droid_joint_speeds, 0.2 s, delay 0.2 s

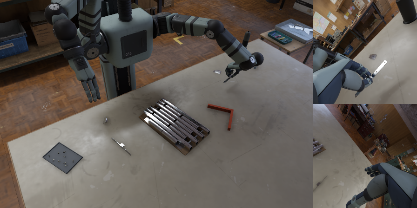R joints 170 -11 -52 103 -53 -35 1, 446 -340 376, 0 0 -100, 100 0 0, 81, tips 13 -10 103, 18 89 104, 3 89 105, -11 90 102. L joints 108 19 -13 56 65 -89 103, 406 463 59, -5 -1 -100, 97 22 -5, 3, tips 13 -33 103, 19 -49 105, 5 -49 104, -9 -36 47. Torso joints 630. Base. Camera 1088 -501 939, -58 39 -71, 55 84 1

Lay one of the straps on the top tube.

[0.01, -0.01, 0.00, 0.00, 0.00, 0.00, 0.00, 0.00, 0.000, 0.000, 0.000, 0.000, 0.000, 0.000, 0.000, 0.000, 0.000, 0.000, 0.000, 0.000, 0.22, -0.42, 0.49, 0.43, 0.07, 0.62, -0.23, 1.00, 0.000, 0.000, 0.000, 0.000, 0.000, 0.000, 0.000, 0.000, 0.000, 0.000, 0.000, 0.000, 0.000, 0.000, 0.000, 0.00]
